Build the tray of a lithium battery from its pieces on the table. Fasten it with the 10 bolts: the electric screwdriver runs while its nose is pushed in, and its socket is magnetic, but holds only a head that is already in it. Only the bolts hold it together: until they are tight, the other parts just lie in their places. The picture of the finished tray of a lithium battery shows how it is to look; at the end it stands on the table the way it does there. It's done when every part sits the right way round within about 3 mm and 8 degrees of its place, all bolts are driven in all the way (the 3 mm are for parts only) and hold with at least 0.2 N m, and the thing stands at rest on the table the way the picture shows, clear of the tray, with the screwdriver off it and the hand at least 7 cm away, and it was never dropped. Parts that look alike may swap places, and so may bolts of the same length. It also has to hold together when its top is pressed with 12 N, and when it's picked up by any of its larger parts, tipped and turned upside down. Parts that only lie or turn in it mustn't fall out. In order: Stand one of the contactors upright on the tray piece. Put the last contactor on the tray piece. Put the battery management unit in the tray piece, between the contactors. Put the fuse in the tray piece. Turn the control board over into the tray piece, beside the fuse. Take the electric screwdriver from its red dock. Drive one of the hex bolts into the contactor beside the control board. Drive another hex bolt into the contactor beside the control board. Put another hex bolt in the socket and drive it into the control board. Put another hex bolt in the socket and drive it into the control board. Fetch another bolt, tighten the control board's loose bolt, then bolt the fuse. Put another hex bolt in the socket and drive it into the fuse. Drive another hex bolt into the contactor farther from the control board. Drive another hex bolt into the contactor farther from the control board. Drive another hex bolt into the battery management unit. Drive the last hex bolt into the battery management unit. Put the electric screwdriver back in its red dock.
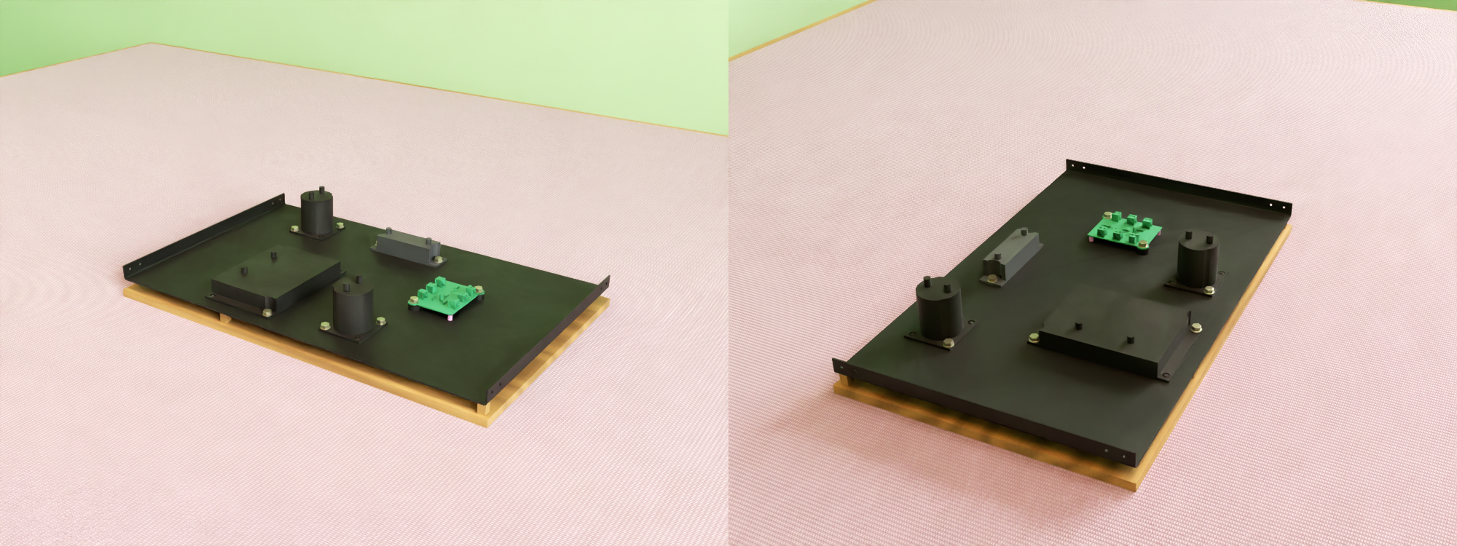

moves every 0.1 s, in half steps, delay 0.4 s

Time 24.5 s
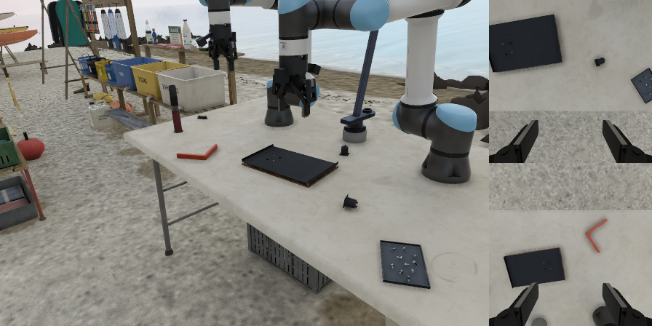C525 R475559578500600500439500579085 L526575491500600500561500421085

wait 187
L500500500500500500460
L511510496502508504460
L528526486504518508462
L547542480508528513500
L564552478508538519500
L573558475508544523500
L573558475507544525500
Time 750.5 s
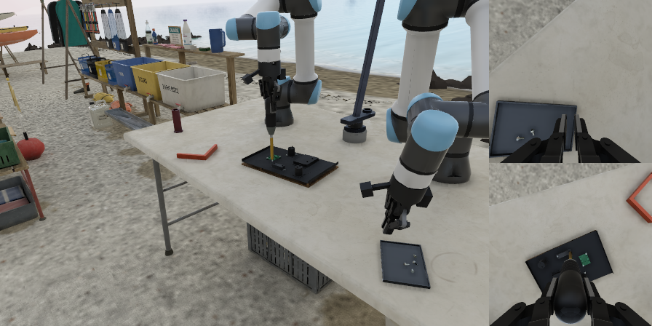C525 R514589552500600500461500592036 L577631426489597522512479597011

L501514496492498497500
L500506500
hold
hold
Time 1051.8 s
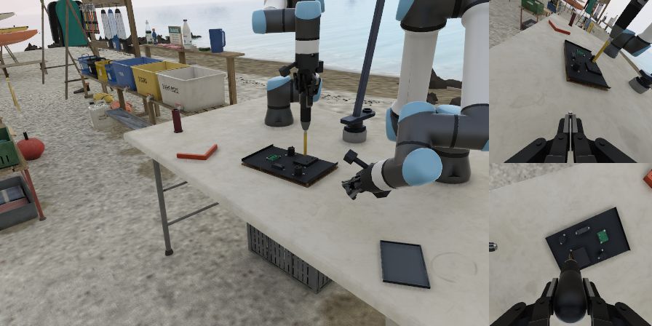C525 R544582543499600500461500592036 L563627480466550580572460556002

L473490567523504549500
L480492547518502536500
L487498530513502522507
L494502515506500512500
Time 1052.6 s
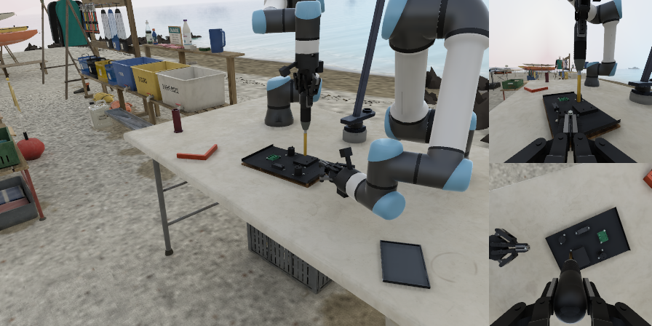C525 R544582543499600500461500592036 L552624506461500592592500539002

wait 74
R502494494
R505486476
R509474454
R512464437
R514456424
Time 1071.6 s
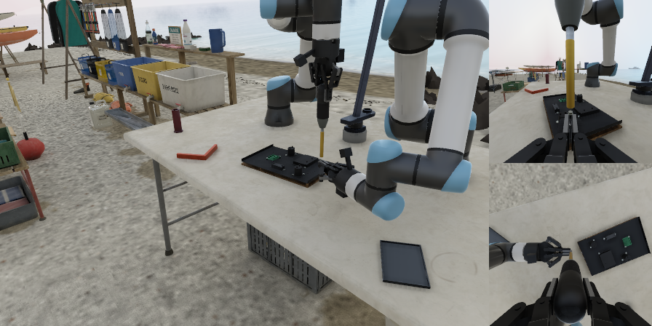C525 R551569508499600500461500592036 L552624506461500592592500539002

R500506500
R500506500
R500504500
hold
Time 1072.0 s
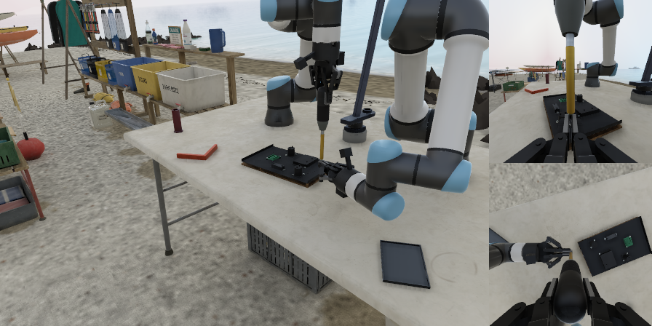C525 R551571508499600500461500592036 L552624506461500592592501539002

hold
hold
hold
hold
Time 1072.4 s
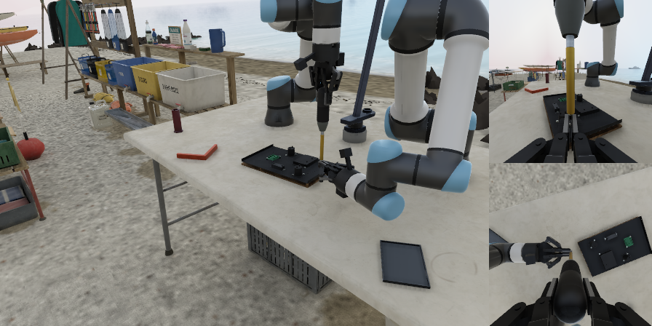C525 R551571508499600500461500592036 L552624506461500592592500539002

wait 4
R500502500
R500498503
R499496504
hold
R500502500
R500506500
R500510500
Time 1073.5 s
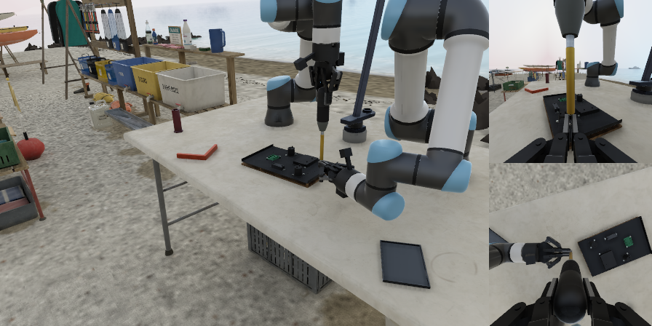C525 R551571508499600500461500592036 L552624506461500592592500539002

R500510500
R500510500
hold
hold
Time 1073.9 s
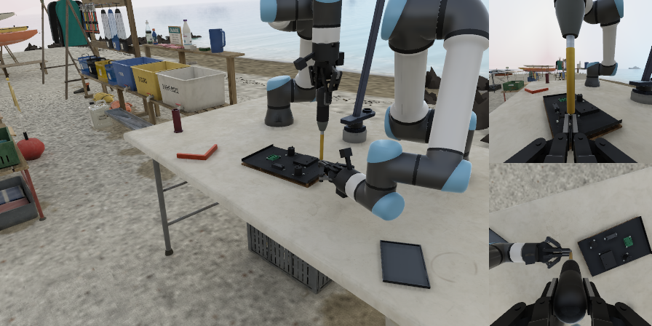C525 R551571508499600500461500592036 L552624506461500592592501539002

hold
hold
R500504500
R500504500
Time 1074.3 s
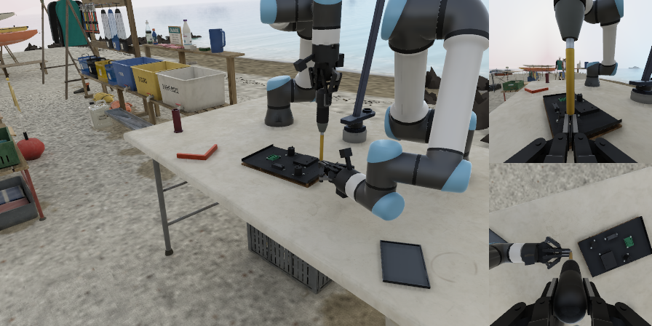C525 R551572508499600500461500592036 L552624506461500592592500539003

R500500500
R500496500
R500494500
hold
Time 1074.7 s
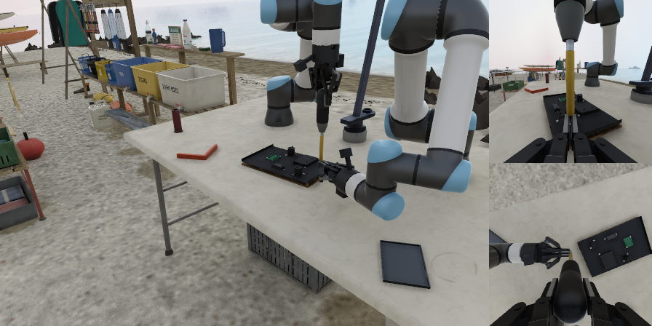C525 R551572508499600500461500592036 L552624506461500592592500539003

hold
hold
hold
hold
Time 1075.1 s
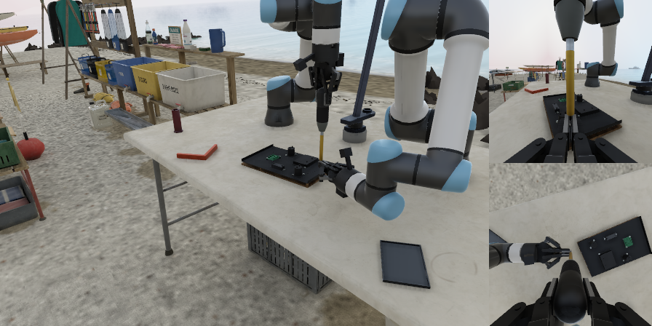C525 R551572508499600500461500592036 L552624506461500592592500539002

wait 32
L500502500500500500505
hold
hold
hold
hold
R501498498 L501500498
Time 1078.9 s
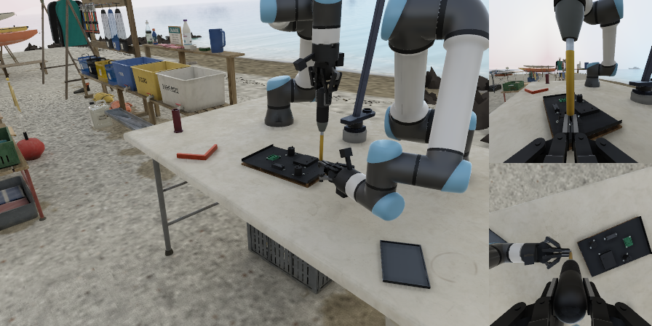C525 R551572508499600500461500592036 L552624506461500592592500539013

R501496498 L502500497
R502490501 L507500488
R502482501 L511496478
R499482514 L520482470
R497490538 L531462465
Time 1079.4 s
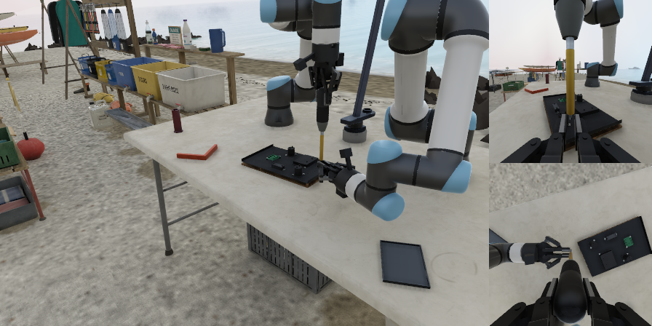C525 R551572508499600500461500592036 L552624506461500592592500539011

R495500564 L532452467
R497510588 L529454471
R498516600 L519468482
R496516602
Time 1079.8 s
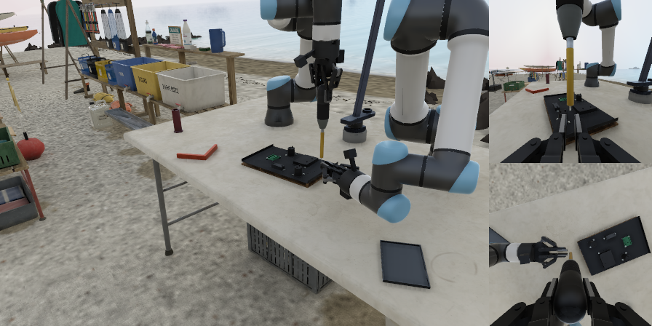C525 R551569511499600500461500592036 L556621501461500592592500539011

R497516598 L500498500
R499520599
R499520599
R499520602 L500500500
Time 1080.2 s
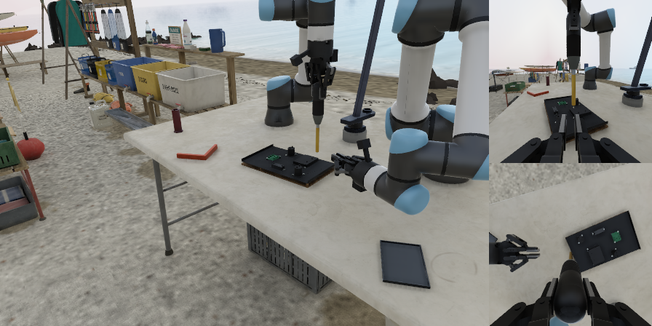C525 R550572530499600499461501592036 L561613495461500592592500539011

R500520594
R496522582
R496526562500500500500
R497532538
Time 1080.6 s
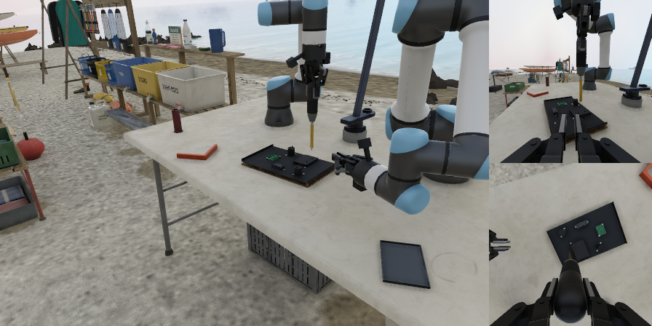C525 R550577549499600499461501592036 L561613496461500592592500539011

R497534518502500501500
R498530506
R500520500
R500512500
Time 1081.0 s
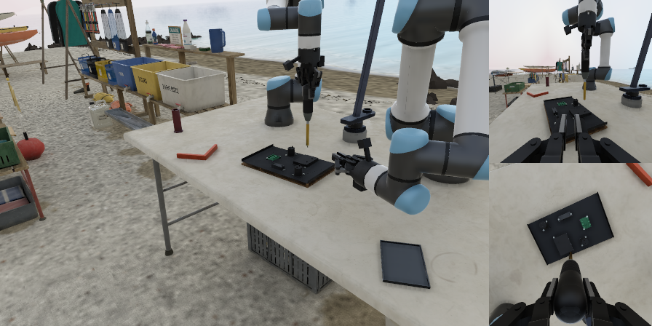C525 R549582567500600499461501592036 L561613495461500592592500539011

R500504500
hold
hold
R500498500
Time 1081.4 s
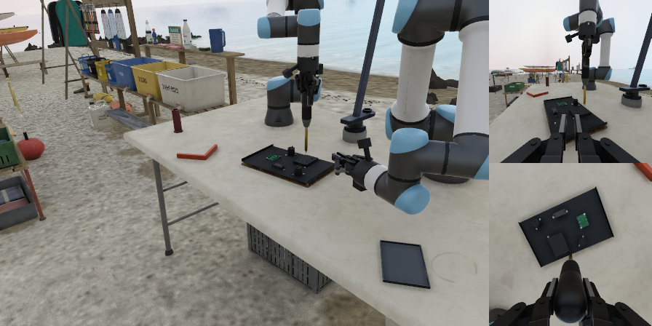C525 R549590569499600499461500592036 L561613496461500592592500539011

hold
hold
hold
hold
hold
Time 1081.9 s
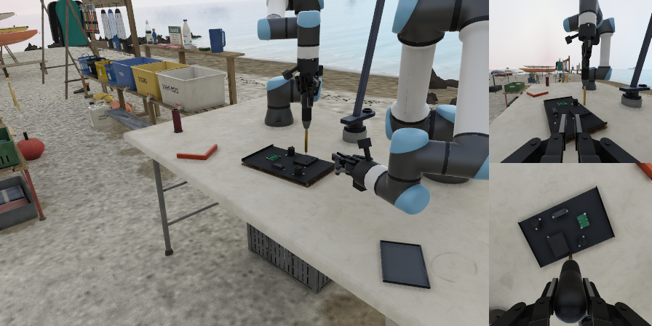C525 R549590569499600499461500592036 L561613495461500592592500539011

hold
hold
hold
hold
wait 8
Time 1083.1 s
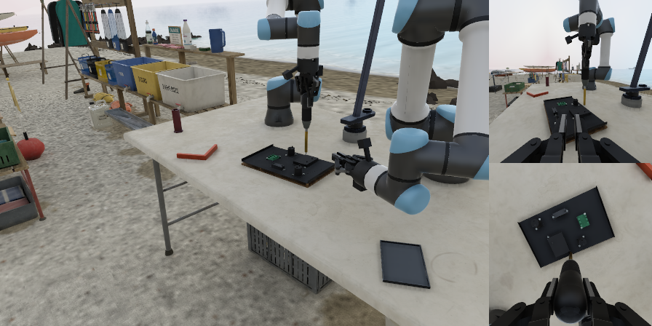C525 R549590569499600499461500592036 L561613496461500592592500539011

hold
hold
hold
hold
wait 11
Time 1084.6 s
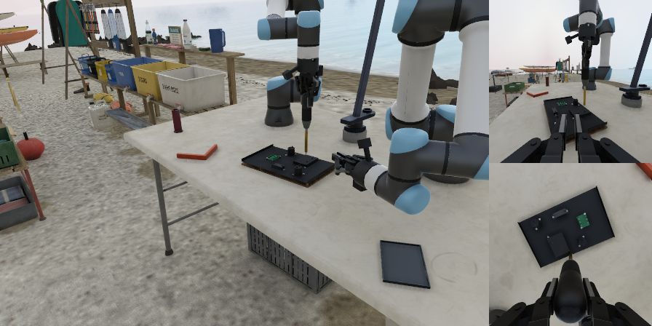C525 R549590569499600499461500592036 L561613496461500592592500539011

hold
hold
hold
hold
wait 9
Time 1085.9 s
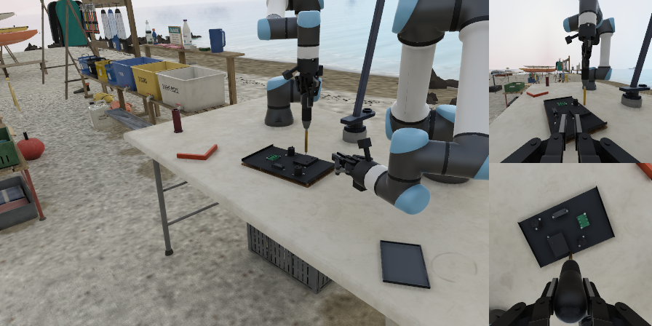C525 R549590569499600499461500592036 L561613496461500592592500539011

hold
hold
hold
hold
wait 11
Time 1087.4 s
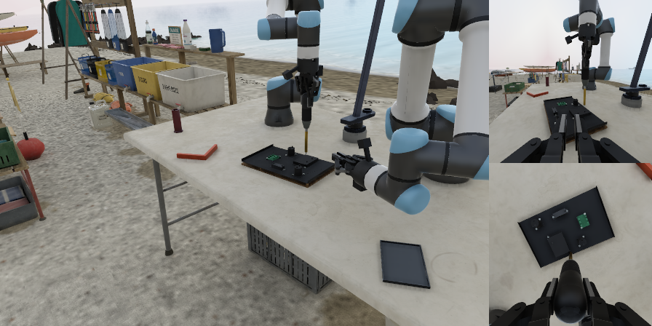C525 R549590569499600499461500592036 L561613496461500592592500539011

hold
hold
hold
hold
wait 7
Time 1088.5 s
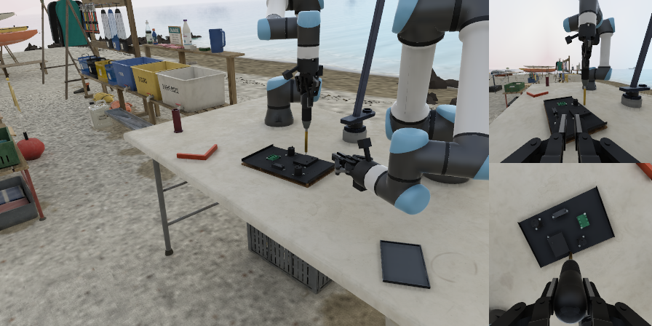C525 R549590569499600499461500592036 L561613496461500592592500539011

hold
hold
hold
hold
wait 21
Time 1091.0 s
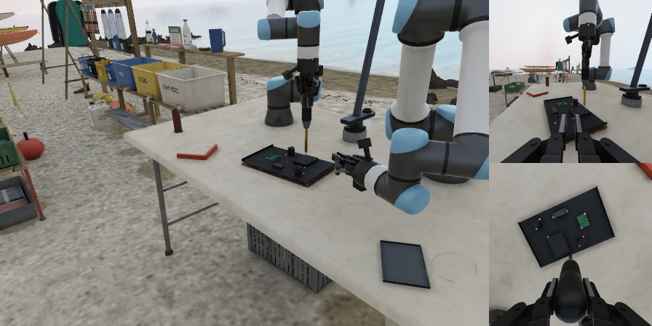C525 R549590569499600499461500592036 L561613496461500592592500539011

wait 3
R501500498
hold
R502502497
R501502496
R501504496
R501504498
R501504498
R500502500
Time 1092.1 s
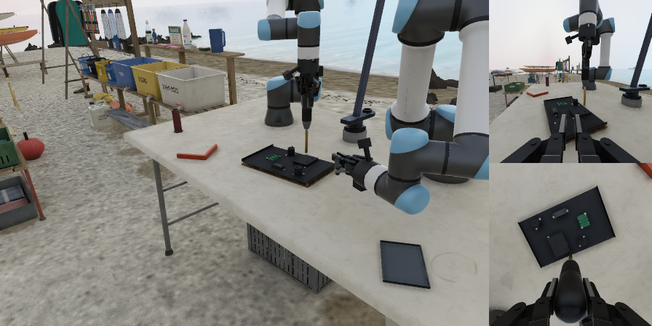C525 R549591569499600499461500592036 L561613496461500592592500539011

R500502500
R500504500
hold
hold
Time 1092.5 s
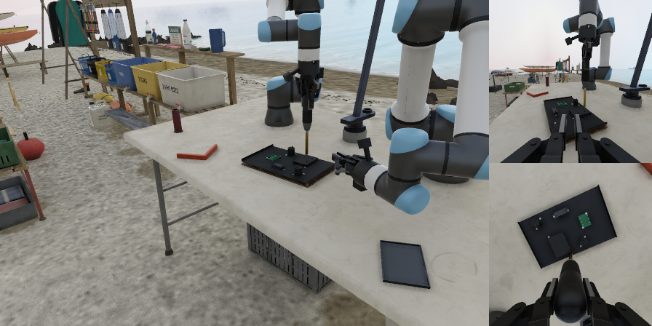C525 R549592568499600499461500592036 L561613496461500592592500539011

hold
hold
hold
hold
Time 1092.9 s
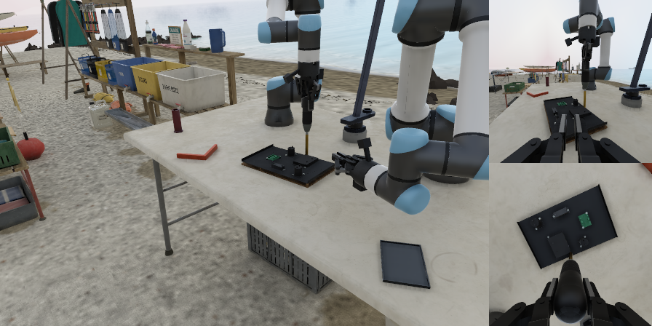C525 R549593568499600499461500592036 L561613496461500592592500539011

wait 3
R500500500
R500502500
R500504500
R500506500
R500506500
R500510500
hold
R500508500
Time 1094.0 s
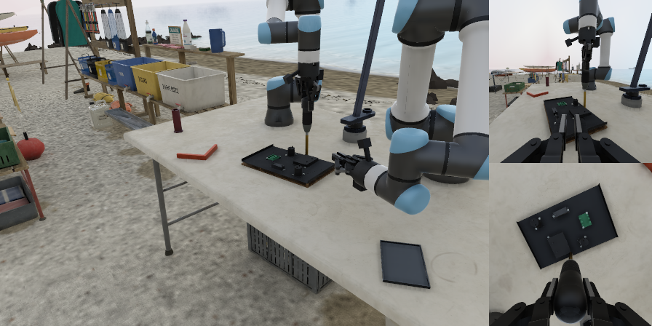C525 R549594568499600499461500592036 L561613496461500592592500539011

hold
R499508502
hold
hold
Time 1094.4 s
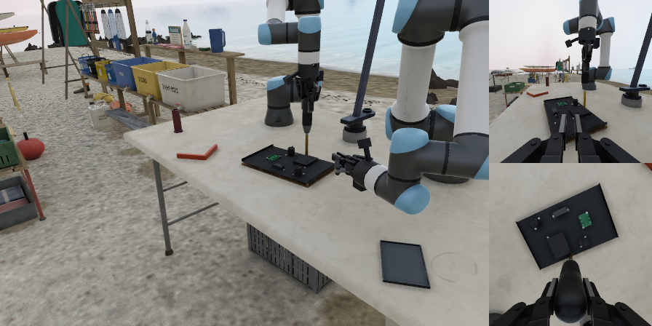C525 R549594568499600500461500592036 L561613496461500592592500539011

R500508500
hold
R500508500
R500508500
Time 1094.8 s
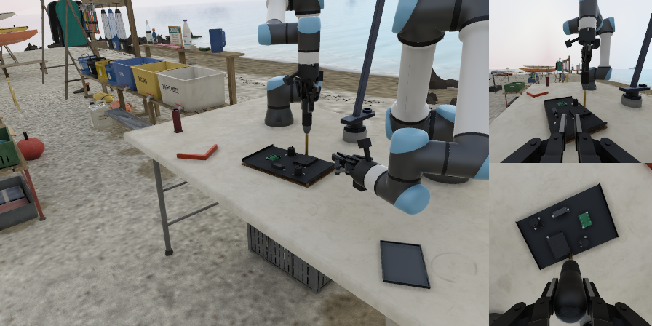C525 R549595568499600499461500592036 L561613496461500592592500539011

R501510498
hold
hold
hold
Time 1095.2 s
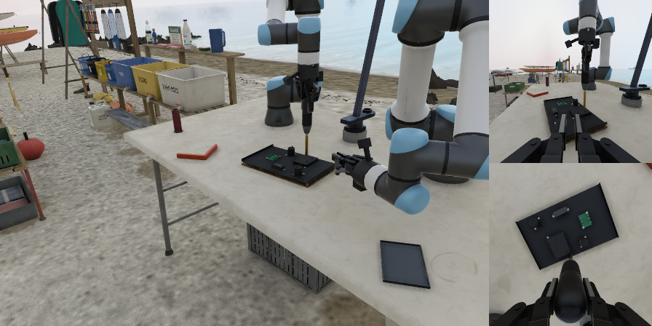C525 R549595568499600499461500592036 L561613496461500592592500539011

hold
hold
hold
R499506502
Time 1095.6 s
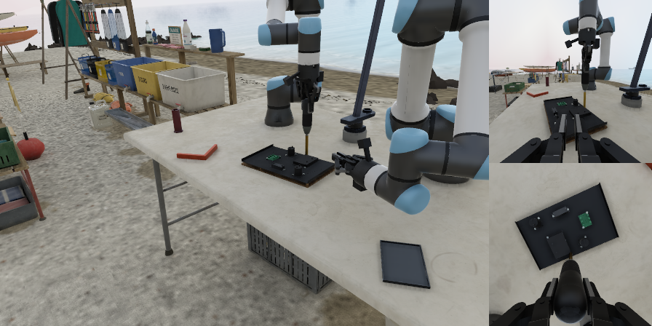C525 R549595568499600500461500592036 L561613496461500592592500539011

hold
hold
hold
hold
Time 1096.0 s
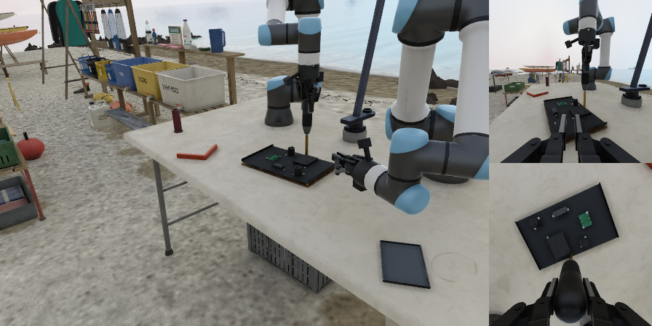C525 R549595568499600500461500592036 L561613496461500592592500539011

hold
hold
hold
hold
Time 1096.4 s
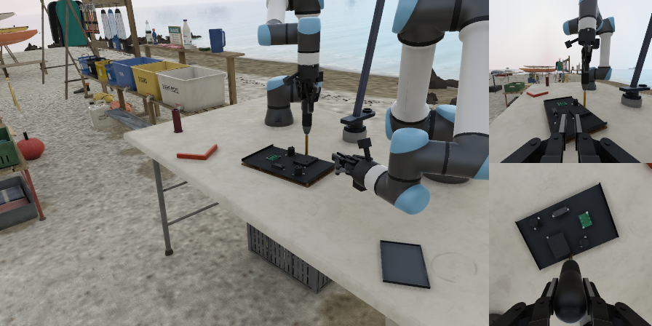C525 R549595568499600500461500592036 L561613496461500592592500539011

hold
hold
R500506500
hold
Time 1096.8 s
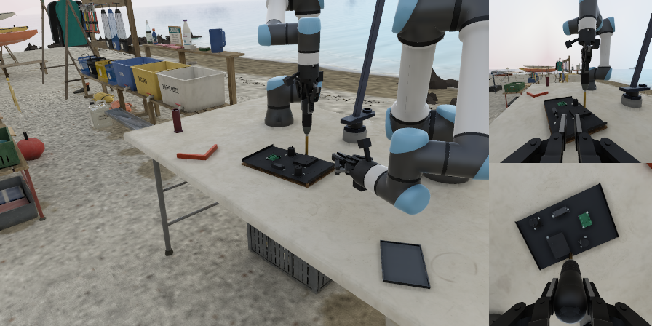C525 R549595568499600500461500592036 L561613496461500592592500539011

hold
hold
hold
hold
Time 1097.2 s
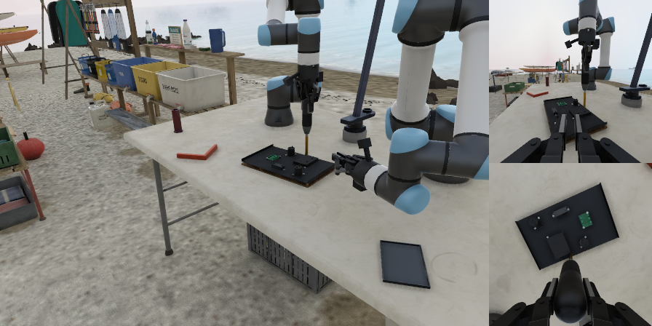C525 R549595568499600500460500592036 L561613496461500592592500539011

hold
hold
hold
hold
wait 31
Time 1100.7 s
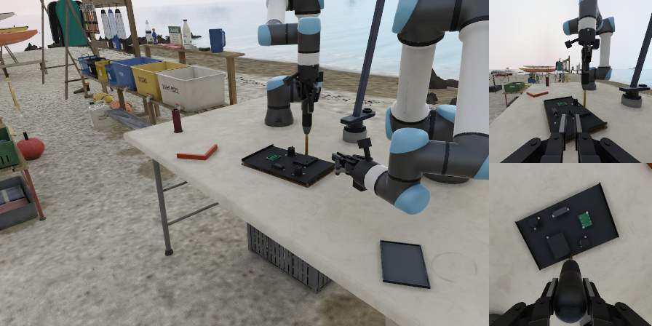C525 R549595568499600500461500592036 L561613496461500592592500539011

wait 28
R500502500
R500498500
R500490500
R500480503
R498460506
R493444510
R479442522
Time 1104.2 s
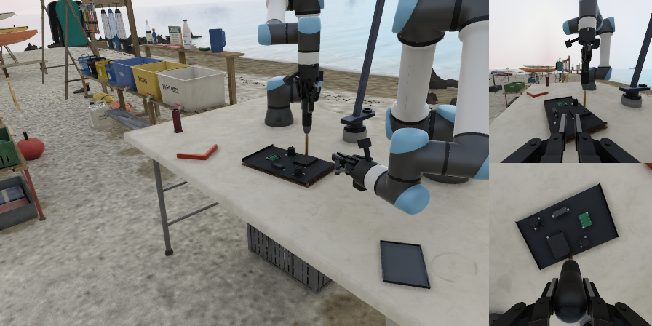C525 R549594568499600500461500592036 L561613496461500592592500539011

R455448537
R437462548
R427478555
R420486558
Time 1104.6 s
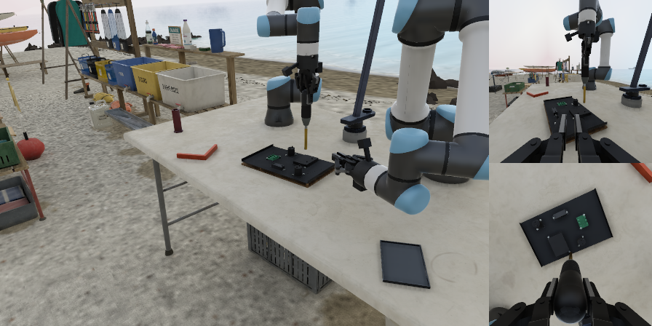C525 R547584571499600499461500592036 L561613496461500592592500539011

R417488558
R417488558
R419488559
R419490562
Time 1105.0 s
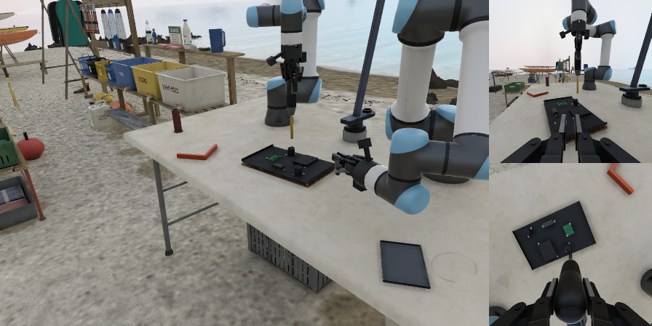C525 R532579583500600499461501592036 L561613495461500592592500539011

R415490567
R413488567
R413486567
R414486566
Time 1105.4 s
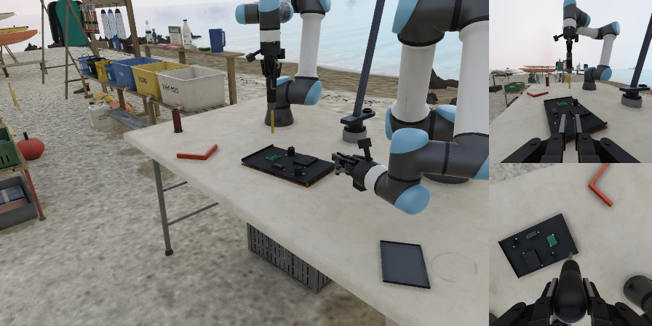C525 R516577594500600499461501592036 L561613496461500592592500539011

R422490562502500501500
R425490561
R422488564
R419488565
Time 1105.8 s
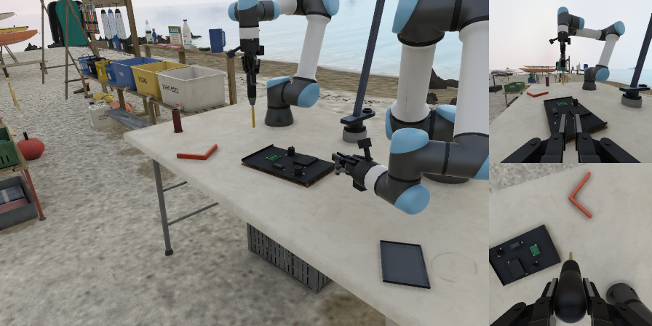C525 R497574609500600499461501592036 L561613496461500592592500539011

R417490561
R419490559
R420488560
R420490560
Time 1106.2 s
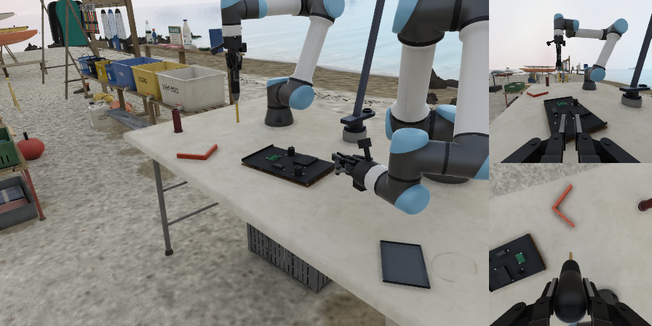C525 R480572623499600499461501592036 L561613496461500592592500539011

R419494559
R417492558
R418484556
R419482559
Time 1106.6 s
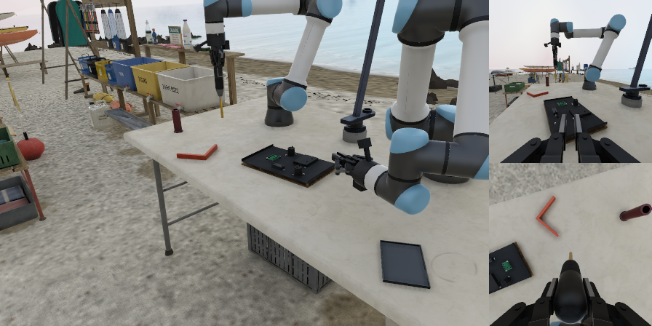C525 R463570636499600499461501592036 L561613496461500592592500539011

R422484562
R421488563
R417486561
R416486560
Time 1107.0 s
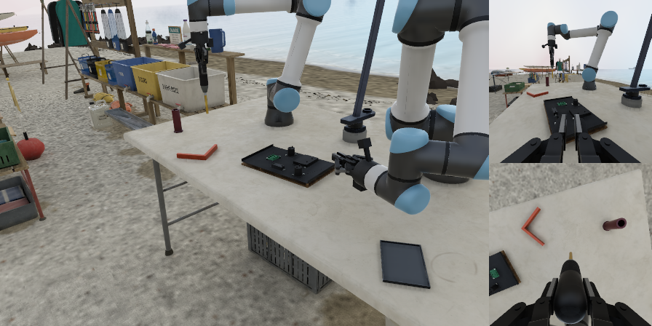C525 R445568649499600499461501592036 L561613496461500592592500539011

R417488561
R421492559
R423494557
R431498549500500500500
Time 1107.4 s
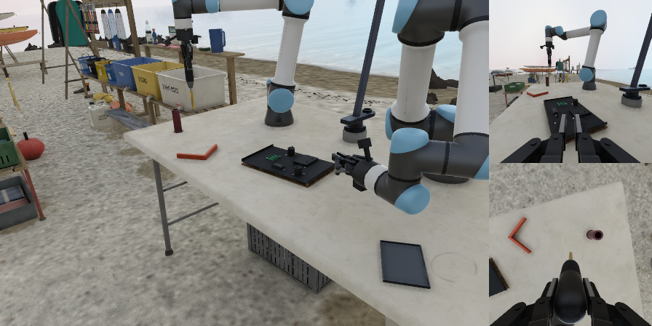C525 R427565662499600499461500592036 L561613496461500592592500539011

R451506533
R470512520
R486514509
R496510502
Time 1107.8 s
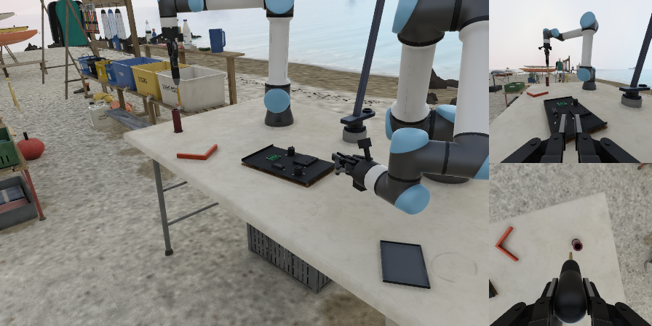C525 R410564675500600499461500592036 L561613496461500592592500539011

R501504498
hold
hold
R500498500
